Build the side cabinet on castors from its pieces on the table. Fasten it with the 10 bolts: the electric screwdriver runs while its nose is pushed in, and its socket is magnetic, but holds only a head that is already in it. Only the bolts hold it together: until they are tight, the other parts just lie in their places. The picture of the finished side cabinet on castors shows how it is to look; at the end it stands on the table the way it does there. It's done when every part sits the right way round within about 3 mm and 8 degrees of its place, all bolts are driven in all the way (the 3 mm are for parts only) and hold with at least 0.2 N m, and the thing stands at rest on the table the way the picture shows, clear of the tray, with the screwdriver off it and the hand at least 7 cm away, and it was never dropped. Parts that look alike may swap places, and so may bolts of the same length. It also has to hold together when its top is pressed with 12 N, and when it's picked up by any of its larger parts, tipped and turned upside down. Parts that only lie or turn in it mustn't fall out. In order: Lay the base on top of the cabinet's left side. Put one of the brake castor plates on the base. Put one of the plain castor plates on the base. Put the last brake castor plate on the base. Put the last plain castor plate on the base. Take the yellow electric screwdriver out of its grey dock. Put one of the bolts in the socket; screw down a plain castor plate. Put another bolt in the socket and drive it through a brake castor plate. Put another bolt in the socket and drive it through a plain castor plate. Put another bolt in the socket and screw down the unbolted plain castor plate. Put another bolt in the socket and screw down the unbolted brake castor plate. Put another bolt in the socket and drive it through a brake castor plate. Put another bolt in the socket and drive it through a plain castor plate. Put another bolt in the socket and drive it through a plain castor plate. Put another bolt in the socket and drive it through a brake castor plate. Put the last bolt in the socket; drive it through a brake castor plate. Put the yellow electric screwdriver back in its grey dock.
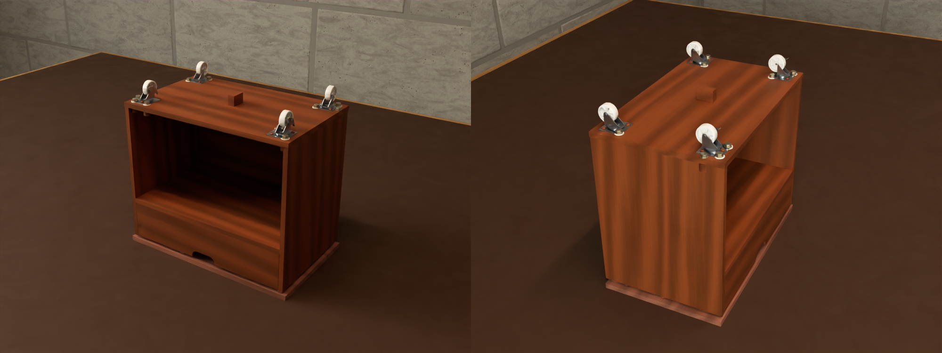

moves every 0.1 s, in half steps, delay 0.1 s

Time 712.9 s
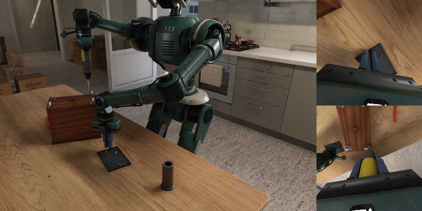C523 R415567523500600500452500588037e402519597 L446644469501600499597498474008e510567440

Re478662459
R499504502500498500500
R494500504499498497500
R494498506497496497500e498540499
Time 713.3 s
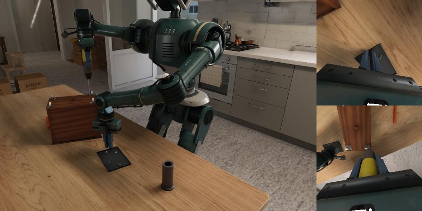C523 R416567523498600501450498586037e399532593 L446645469502600499597498474008e511568439

R499496504500492500500
R500496500501494503500e501486503
hold
hold
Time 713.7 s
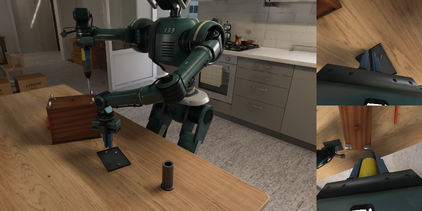C523 R415566524500600500446500584037e399536593 L446645469502600499597498474008e510568439

hold
hold
hold
hold
